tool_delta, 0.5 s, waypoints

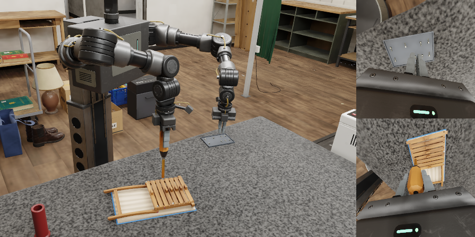R -20 616 1050, 0 100 0, 30 0 -95, 31. L 255 769 1448, 0 100 9, 100 0 0, 6. Base. Camera 829, 2 44 90, 100 -5 0

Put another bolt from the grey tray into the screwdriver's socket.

R500500498500500500469 L514517518503490448502
